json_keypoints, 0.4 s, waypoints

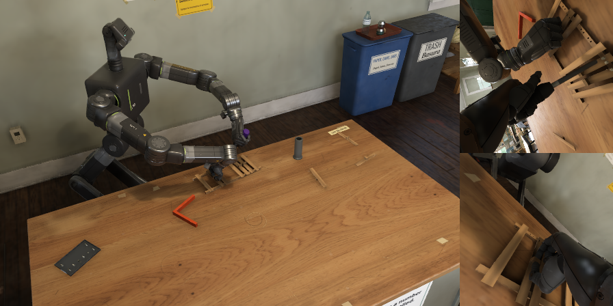R 493 -131 771, -1 0 -100, -75 66 0, 0, tips 18 35 106, 19 54 107, 6 44 67, -10 42 59, -21 41 53. L 643 -43 916, 75 0 -66, 25 93 28, 0, tips 64 -97 79, 21 -31 76, 5 -27 65, -11 -26 61, -29 -45 74. Base. Camera 990 -1518 2001, -23 77 -59, 97 26 -5
{"right": {"points": [493.4, -131.1, 890.5, 500.2, -137.6, 770.5, 485.2, -124.4, 770.6], "thumb": [17.7, 34.7, 106.0], "index": [19.0, 54.0, 106.7], "middle": [6.1, 44.2, 66.7], "ring": [-10.3, 41.6, 59.1], "little": [-21.3, 40.9, 53.5]}, "left": {"points": [553.4, -42.9, 995.4, 645.9, -33.6, 918.9, 640.9, -52.1, 913.3], "thumb": [64.1, -96.6, 78.7], "index": [21.2, -30.8, 76.5], "middle": [4.8, -27.3, 64.7], "ring": [-11.4, -26.2, 61.5], "little": [-28.9, -45.2, 74.3]}, "base": [0.0, 0.0, 0.000]}

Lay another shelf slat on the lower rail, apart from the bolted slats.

{"right": {"points": [490.4, -130.3, 895.2, 497.3, -137.2, 775.2, 482.4, -123.9, 775.3], "thumb": [18.5, 37.1, 106.0], "index": [19.8, 50.3, 105.7], "middle": [6.0, 44.3, 66.7], "ring": [-9.5, 41.1, 59.8], "little": [-20.7, 40.9, 53.2]}, "left": {"points": [553.5, -43.3, 995.9, 646.1, -34.0, 919.5, 641.2, -52.6, 913.8], "thumb": [64.2, -96.0, 79.8], "index": [21.5, -30.6, 73.1], "middle": [5.1, -28.5, 62.0], "ring": [-11.0, -28.0, 60.9], "little": [-28.9, -45.1, 74.0]}, "base": [-0.3, -0.3, 0.000]}
